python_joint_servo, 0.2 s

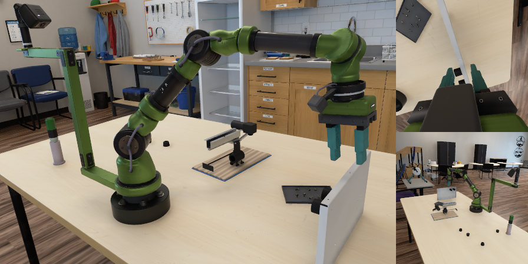R joints 53 37 -34 64 -8 93 -105, 163 -508 988, 3 -11 -99, -10 -99 11, 41. Camera -481 -666 1258, 71 63 -32, 65 -76 -6
arm.servo_j([0.930, 0.647, -0.587, 1.114, -0.131, 1.618, -1.837])
arm.gripper.move(0.041)

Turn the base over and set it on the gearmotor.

arm.servo_j([0.973, 0.761, -0.598, 0.972, -0.169, 1.808, -2.011])
